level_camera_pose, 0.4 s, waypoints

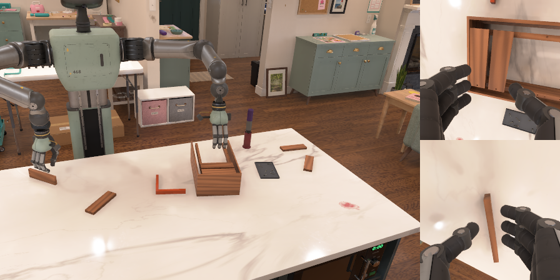R -666 875 1369, 0 100 -1, -42 0 -91, 30, tips 0 -24 145, 23 23 147, 0 23 146, -23 23 146. L 75 745 1414, 3 97 -23, -14 23 96, 51, tips 0 35 145, 23 -34 146, 0 -34 147, -23 -34 147. Base. Camera 1729, 2 46 89, 100 -5 0
R333719592500600499458500409030t500500500i500500500m500500500r500500500 L519686604503597477486523596051t500500500i500500500m500500500r500500500 B500500500

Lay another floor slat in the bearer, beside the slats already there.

R333723593500600500462500408030m500501500r500501500 L519686604503597477486523596052r500499500
